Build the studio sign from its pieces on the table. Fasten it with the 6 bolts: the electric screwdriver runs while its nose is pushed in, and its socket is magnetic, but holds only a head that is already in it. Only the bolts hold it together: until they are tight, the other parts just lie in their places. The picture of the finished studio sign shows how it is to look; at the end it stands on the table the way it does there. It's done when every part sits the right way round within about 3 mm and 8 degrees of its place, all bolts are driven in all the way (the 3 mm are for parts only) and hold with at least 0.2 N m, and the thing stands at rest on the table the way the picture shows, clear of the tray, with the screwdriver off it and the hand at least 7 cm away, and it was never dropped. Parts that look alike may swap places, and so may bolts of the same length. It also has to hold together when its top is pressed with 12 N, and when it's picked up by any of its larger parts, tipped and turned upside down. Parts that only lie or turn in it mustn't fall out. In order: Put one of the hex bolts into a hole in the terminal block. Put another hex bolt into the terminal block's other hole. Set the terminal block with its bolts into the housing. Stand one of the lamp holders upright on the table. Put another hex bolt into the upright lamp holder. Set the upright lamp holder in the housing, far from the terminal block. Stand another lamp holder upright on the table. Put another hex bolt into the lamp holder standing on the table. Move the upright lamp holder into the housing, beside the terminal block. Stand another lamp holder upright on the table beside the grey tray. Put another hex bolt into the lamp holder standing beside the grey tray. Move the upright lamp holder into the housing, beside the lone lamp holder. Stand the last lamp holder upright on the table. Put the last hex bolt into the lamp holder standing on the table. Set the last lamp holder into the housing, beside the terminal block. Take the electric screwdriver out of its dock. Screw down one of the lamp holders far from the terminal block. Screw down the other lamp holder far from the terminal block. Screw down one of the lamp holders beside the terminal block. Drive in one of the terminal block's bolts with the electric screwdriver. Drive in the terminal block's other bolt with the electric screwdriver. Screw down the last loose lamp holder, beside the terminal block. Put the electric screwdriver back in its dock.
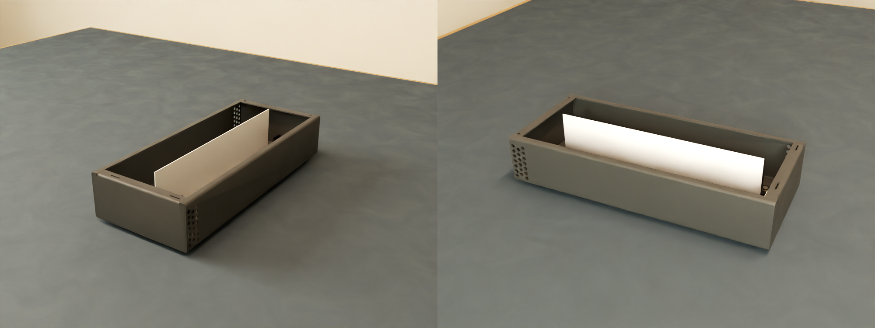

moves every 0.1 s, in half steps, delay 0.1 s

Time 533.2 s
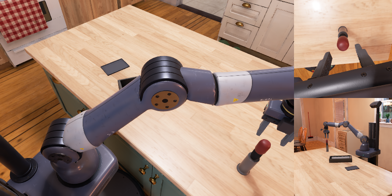C547 R595628333501600499585499448056e510571331

done
